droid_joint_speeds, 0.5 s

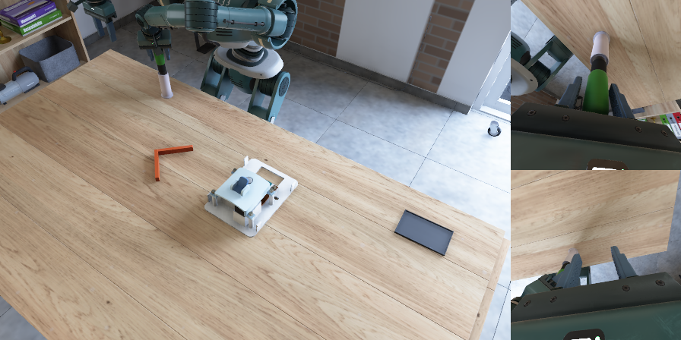R joints 139 75 -120 126 -70 97 50, 329 -310 266, 0 1 -100, 0 -100 -1, 53. L joints 114 -11 -105 99 -54 52 136, 225 -175 174, -26 -22 -94, 65 -76 -1, 48. Torso joints 346. Base. Camera 1100 879 1027, -54 -38 -75, -58 82 0

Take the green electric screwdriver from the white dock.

[0.00, 0.00, 0.00, 0.00, 0.00, 0.00, 0.00, 0.52, -0.02, -0.01, -0.02, 0.00, -0.01, -0.02, -0.01, 0.92, 0.000, 0.000, 0.000, 0.000]
